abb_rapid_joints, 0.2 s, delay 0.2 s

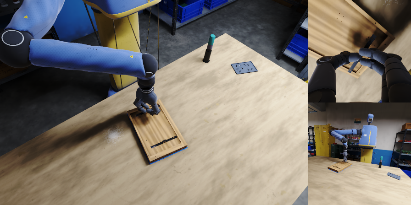R joints 76 52 -101 115 -74 -17 -47, 611 -289 54, 0 0 -100, -95 -31 0, 0, tips 0 -11 158, 15 7 158, -15 12 161. Torso joints 791. Base. Camera 1114 -638 954, -47 37 -80, 61 79 1
MoveAbsJ [76.0,51.9,-100.7,114.7,-73.6,-17.0,-46.8], vmax, fine, tool0;
g_MoveTo 0.0;
Set_thumb [0.0,-11.0,158.4];
Set_index [15.2,7.0,158.0];
Set_middle [-15.2,12.1,160.6];
Set_torso [790.9];
Set_base [0.0,0.0,0.0];

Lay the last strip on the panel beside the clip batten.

MoveAbsJ [74.9,51.3,-100.9,113.9,-72.5,-17.9,-47.8], vmax, fine, tool0;
Set_thumb [0.0,-7.0,155.6];
Set_index [15.2,7.8,158.1];
Set_middle [-15.2,5.3,157.2];
Set_base [0.0,-0.1,0.0];
